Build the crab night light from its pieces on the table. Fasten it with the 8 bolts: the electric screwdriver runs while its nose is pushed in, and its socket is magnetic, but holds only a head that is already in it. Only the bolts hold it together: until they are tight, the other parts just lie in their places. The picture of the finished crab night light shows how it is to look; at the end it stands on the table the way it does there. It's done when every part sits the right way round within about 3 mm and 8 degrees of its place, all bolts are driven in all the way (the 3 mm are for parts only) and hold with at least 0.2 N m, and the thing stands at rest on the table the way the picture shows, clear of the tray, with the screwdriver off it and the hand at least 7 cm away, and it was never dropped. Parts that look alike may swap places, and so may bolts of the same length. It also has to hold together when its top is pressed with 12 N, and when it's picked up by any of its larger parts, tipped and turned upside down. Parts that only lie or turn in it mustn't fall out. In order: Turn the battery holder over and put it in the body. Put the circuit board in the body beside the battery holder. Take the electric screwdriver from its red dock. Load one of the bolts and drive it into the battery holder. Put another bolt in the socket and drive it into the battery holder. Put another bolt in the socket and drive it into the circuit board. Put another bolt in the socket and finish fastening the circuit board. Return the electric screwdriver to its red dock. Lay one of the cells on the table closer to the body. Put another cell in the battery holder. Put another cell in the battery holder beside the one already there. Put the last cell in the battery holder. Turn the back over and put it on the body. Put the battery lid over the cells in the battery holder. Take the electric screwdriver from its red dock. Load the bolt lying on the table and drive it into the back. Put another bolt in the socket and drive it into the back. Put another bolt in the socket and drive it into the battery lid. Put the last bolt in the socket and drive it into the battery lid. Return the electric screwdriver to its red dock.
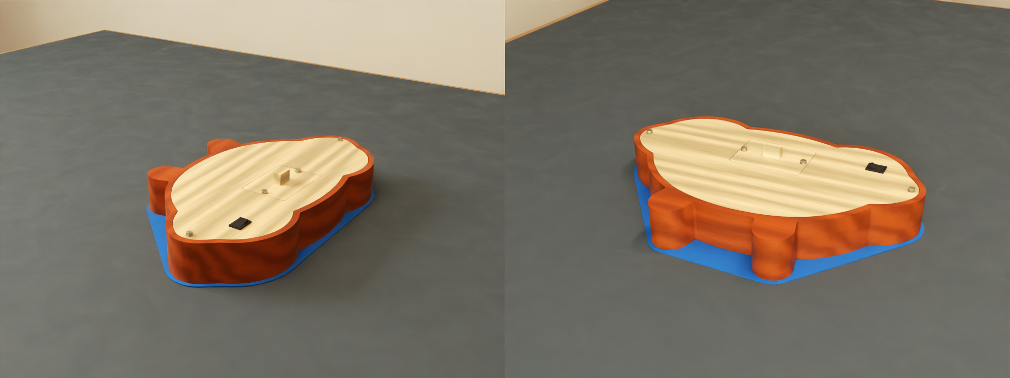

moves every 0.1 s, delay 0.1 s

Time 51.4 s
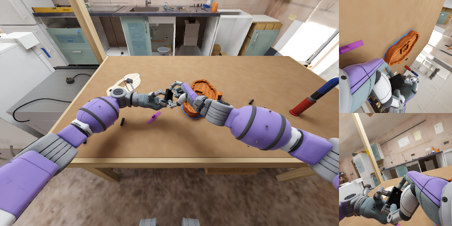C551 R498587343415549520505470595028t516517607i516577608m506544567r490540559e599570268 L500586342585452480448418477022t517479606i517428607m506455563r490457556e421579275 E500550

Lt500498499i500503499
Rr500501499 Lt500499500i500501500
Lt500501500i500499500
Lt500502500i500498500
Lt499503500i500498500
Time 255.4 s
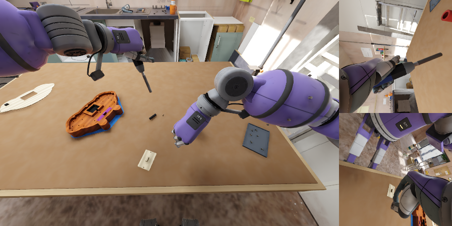C550 R510589299476592531436509423000t518540607i519552608m507545563r490543556e601551279 L469548362486563577408520467000t564404579i521457585m505462578r489468566e393515274 E500550

R483493526504506504500 L508507510494507492500
R489494519503504503500 L506504506496505494500r500498495
R491495515502503503500 L513508502496506494500e519471508
R490496515502503503500 L511508503496506494500e534449508
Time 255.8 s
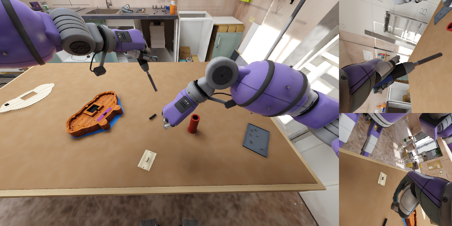C550 R501585313473588539428508431000t518540607i519552608m507545563r490543556e595552284 L474552367506570571408531477000t564404579i521457585m505462578r489468565e397510277 E500550

R489495518503504503500 L500500509497504494500i501501495
R486494522503505503500 L496500513496504493500e525479508
R485493524503506503500 L503507510494507492500e513505513
R486495521503505503500 L506513506494506493500i500501495
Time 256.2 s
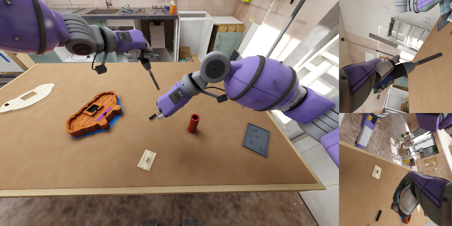C550 R496582322471585543423507436000t518540607i519552608m507545563r490543556e591552287 L476553370518572567410539483000t564404579i522457585m505462577r489468565e409494280 E500550

R490495515502503503500 L508511502496505495500
R496497506 L508510496497503497500e497513505
R499499501 L508510493m500499495
R500500500501501500500 L507510492r500498495
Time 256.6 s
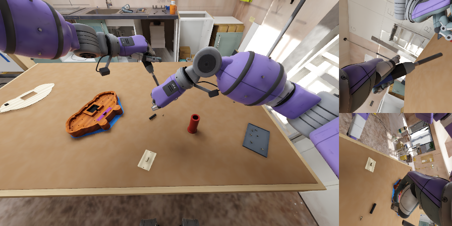C550 R492580328471583547420505440000t518540607i519552608m507545563r490543556e587552290 L480559371529574560412545487000t564404579i521457584m505462577r489468565e411500284 E500550

L506508493e492513500
R500500500500500500500 L503504496
hold
hold
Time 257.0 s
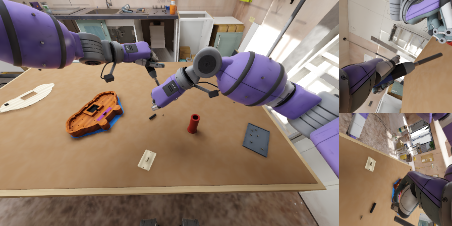C550 R492581329471583547420506441000t518540607i519552608m507545563r490543556e587552290 L482563369529575560412545487000t564404579i521458584m505462577r489469564e408505284 E500550

hold
hold
Ri504485488
Rt502515491
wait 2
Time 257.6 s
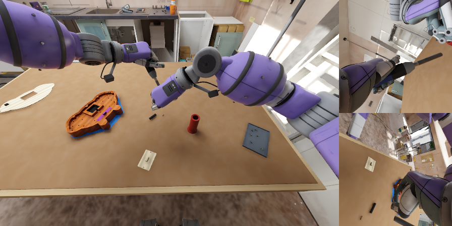C550 R492581329471583547420506441000t518540607i519552608m507545563r490543556e587552290 L482562369529574560412545487000t564404579i521458584m505462577r489469564e408505284 E500550

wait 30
Rt502514491
hold
hold
hold
hold
hold
hold
hold
hold
hold
hold
hold
hold
hold
hold
hold
hold
hold
hold
Ri504484487
hold
hold
R502501504
R505503509
R508505513
R509506516e501498500
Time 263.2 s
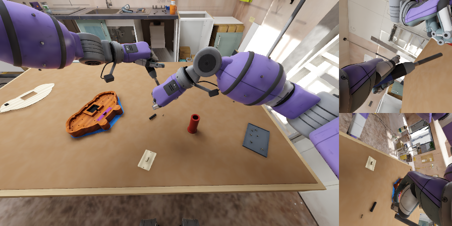C550 R493581330471583547420506440000t518540607i519551608m507545563r490543556e587552290 L482562369529574560412545487000t564404579i521458584m505462577r489469564e408505284 E500550

R508506516
R507504513
R504502508
R500498505
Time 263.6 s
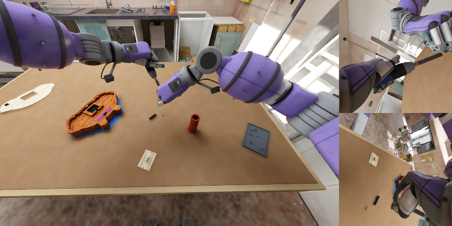C550 R496584337471583547420506440000t518540607i519551608m507545563r490543556e587552290 L482563369529574560412545487000t564404579i521458584m505462577r489469564e408505284 E500550

hold
hold
R500500500
hold
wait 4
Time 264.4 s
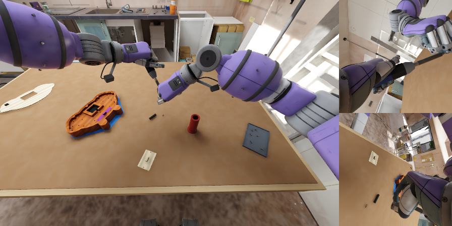C550 R496583338471583547420506441000t518540607i519551608m507545563r490543556e586552290 L482562369529574560412545487000t564404579i521458584m505462577r489469564e408505284 E500550

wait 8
R500500501
R500499501
hold
hold
R500500501
R499499501
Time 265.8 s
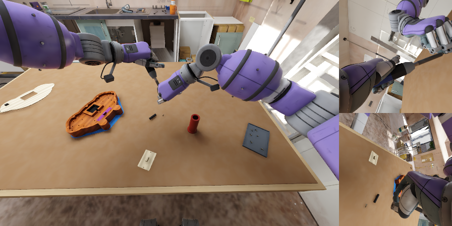C550 R496583338471583547420506441000t518540607i519551608m507545563r490543556e586552290 L482562369529574560412545487000t564404579i521458584m505462577r489469564e408505284 E500550

hold
hold
hold
R499499500
hold
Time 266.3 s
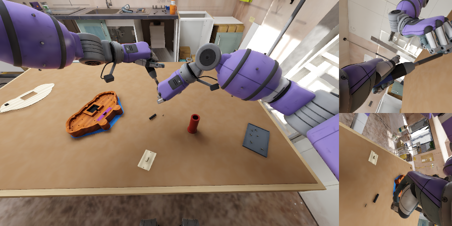C550 R496583339471583547420506441000t518540607i519551608m507545563r490543556e586552291 L482562369529574560412545487000t564404579i521458584m505462577r489469564e408505284 E500550

R500499500
hold
hold
R500500500
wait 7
Rt501514492
hold
hold
R500500500501502499500
R499499500503505496500
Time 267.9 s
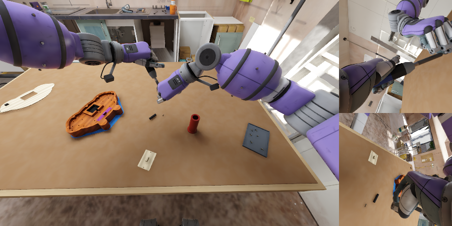C550 R495582339471583547420506441000t518540607i519551608m507545563r490543556e585552291 L482562369529574560412545487000t564404579i521458584m505462577r489469564e408505284 E500550

R499499500505507494500
R498499499506508494500
R498499499506509494500
R499499500505509494500
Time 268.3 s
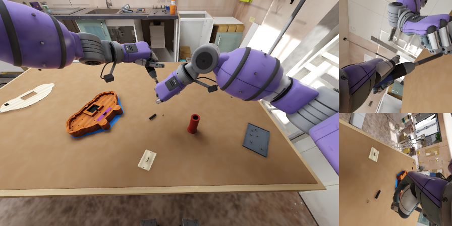C550 R495582339482582555415515449000t518540607i519551608m507545563r490543556e586549291 L482562369529574560412545487000t564404579i521458584m505462577r489469564e408505284 E500550

R499499501505508493500
R499500500506508493500
R499499500506509494500
R500499500505508494500
